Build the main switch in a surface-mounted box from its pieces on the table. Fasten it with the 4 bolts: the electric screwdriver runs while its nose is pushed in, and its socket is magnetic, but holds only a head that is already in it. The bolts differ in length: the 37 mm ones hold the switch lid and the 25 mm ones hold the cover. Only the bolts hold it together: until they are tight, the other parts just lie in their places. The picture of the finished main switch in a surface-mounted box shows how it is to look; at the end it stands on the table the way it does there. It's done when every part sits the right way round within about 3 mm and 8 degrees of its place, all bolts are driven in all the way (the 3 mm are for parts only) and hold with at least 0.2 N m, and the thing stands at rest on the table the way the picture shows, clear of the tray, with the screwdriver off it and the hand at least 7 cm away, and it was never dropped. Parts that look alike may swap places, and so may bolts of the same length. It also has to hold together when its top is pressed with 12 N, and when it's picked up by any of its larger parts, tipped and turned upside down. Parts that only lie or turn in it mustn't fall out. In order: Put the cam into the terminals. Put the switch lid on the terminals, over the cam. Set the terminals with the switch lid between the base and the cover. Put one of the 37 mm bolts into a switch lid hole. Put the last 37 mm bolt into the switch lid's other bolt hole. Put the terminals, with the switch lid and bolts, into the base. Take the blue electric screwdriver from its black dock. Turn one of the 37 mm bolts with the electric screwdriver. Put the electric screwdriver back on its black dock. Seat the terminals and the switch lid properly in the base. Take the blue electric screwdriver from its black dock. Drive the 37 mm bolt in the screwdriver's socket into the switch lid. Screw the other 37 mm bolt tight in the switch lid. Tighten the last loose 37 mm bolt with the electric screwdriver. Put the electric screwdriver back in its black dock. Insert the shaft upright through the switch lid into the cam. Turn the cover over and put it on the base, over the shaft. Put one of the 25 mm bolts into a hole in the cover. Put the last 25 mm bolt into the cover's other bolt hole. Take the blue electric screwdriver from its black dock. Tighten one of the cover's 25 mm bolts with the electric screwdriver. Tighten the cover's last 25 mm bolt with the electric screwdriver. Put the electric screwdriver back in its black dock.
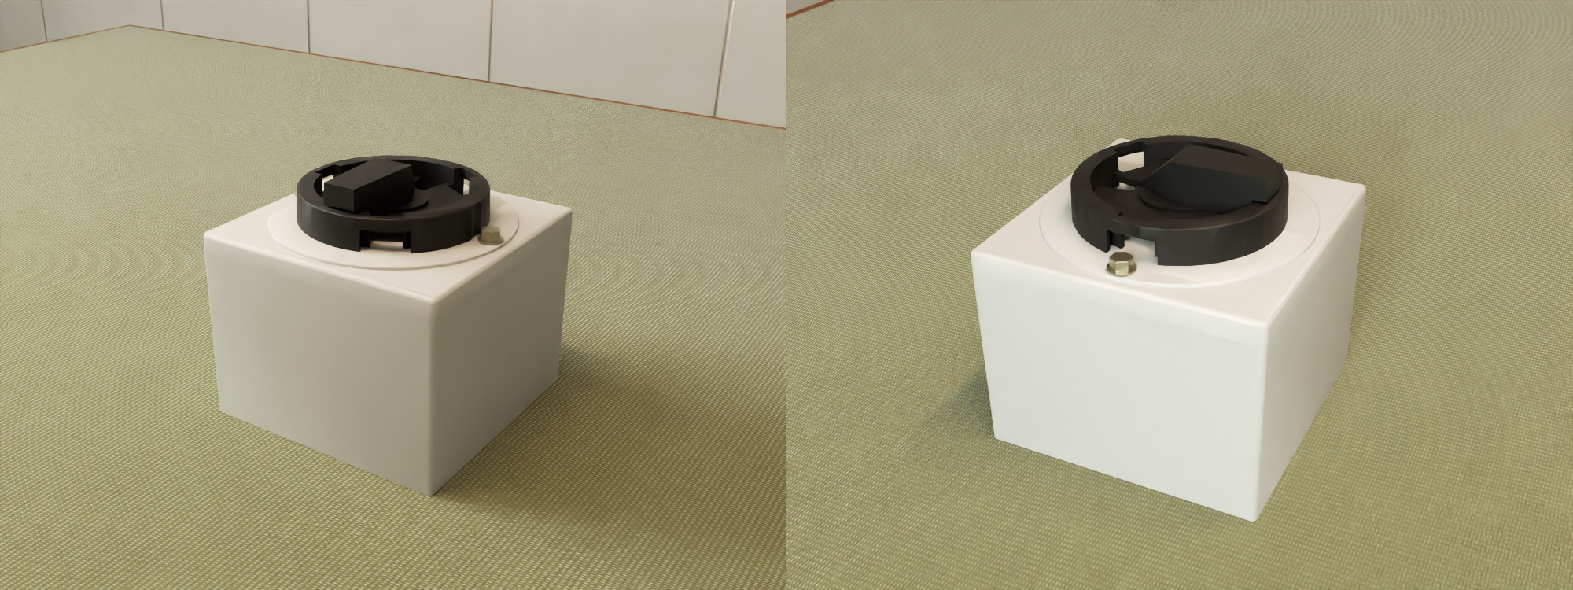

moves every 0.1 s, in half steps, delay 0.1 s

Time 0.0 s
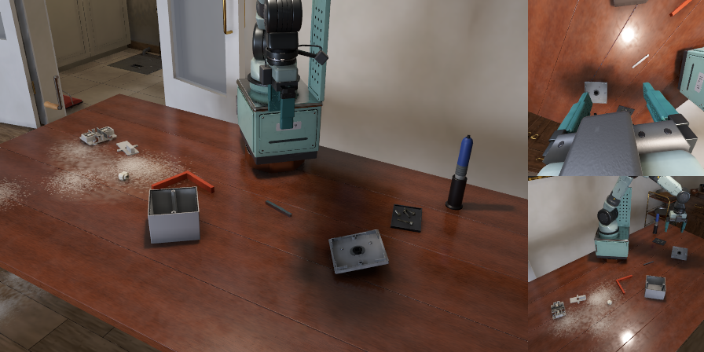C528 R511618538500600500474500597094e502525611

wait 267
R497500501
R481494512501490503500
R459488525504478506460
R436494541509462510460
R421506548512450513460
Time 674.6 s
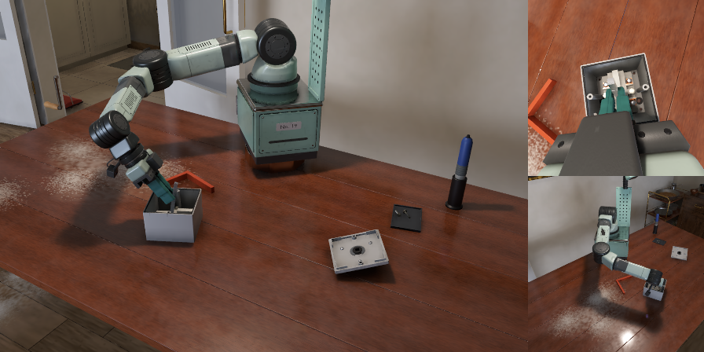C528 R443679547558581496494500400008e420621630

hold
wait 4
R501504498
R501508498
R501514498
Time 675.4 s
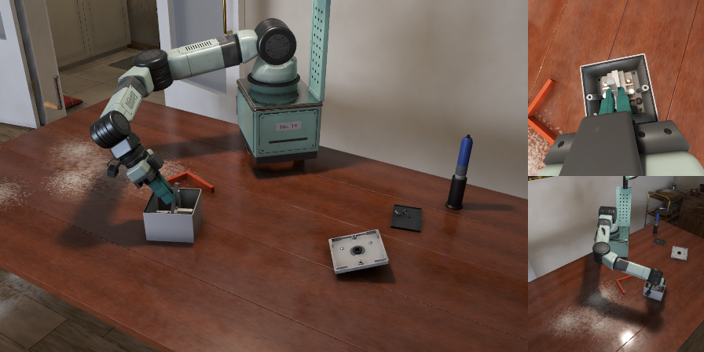C528 R443679547558581496494500400008e420621629

R500500500500500500500
hold
hold
hold
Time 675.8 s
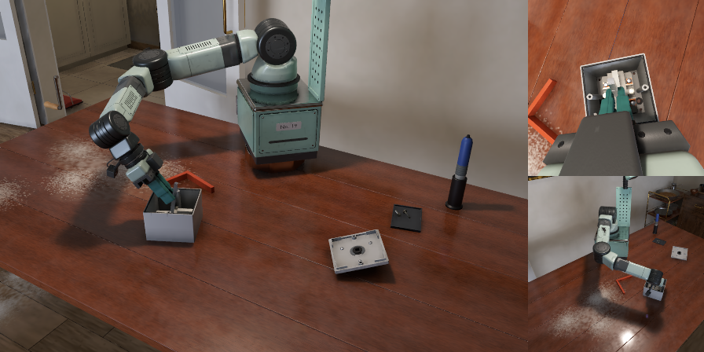C528 R443679547558581496494500400008e420621629

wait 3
R503500499
R504500499499500502500
R504502499
hold
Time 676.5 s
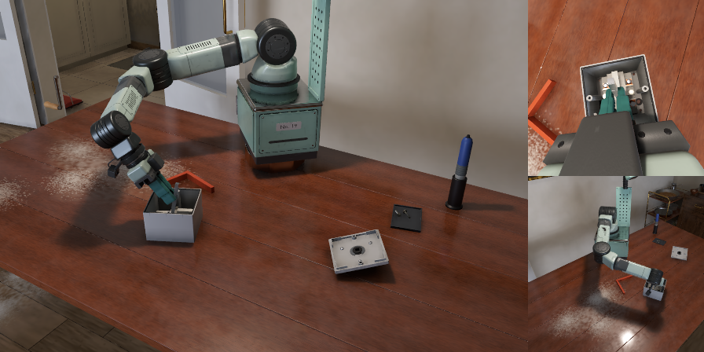C528 R444679547558582496494499400008e420620629

R499502502
R499502504
R497502503
hold
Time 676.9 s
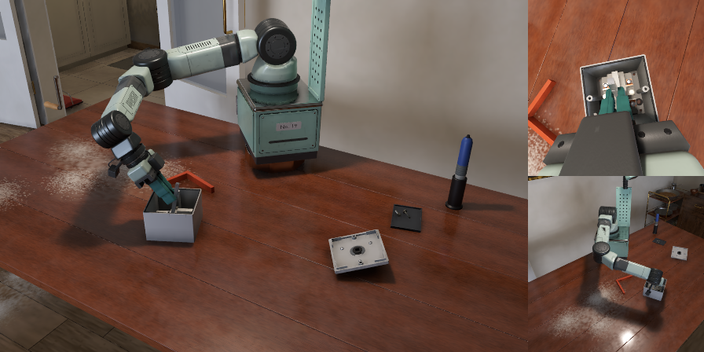C528 R443679547558581496494499400008e420621630

R496502501
R496502499
R497502497
R499502496
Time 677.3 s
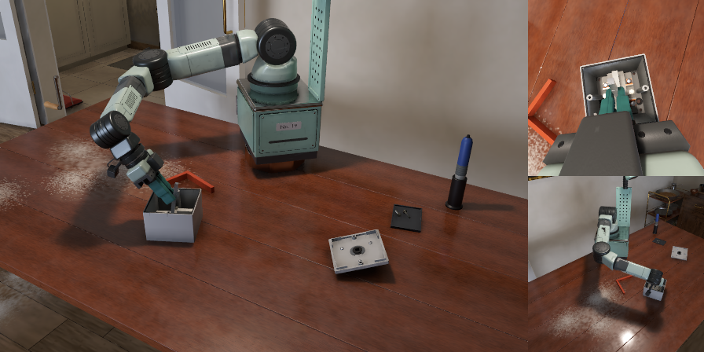C528 R443679547558581496494500400008e420621629

R501502496
R503500497
hold
R504502501
